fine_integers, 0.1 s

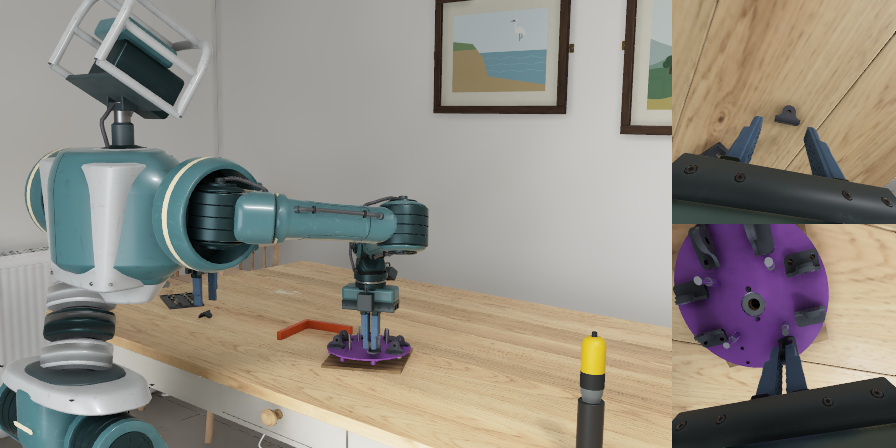R 501 -159 57, 1 -1 -100, 41 -91 1, 6. L 524 426 50, 0 0 -100, -95 -32 0, 54. Base. Camera -727 -1207 543, 72 68 -14, 68 -73 0
50057,-15905,5679,30662,6514,98,646,52351,42642,5048,25455,-18367,5,5446,0,0,0

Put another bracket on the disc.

50031,-15886,5141,30663,6515,114,47,52352,42643,5119,25458,-18366,16,5446,-1,0,0
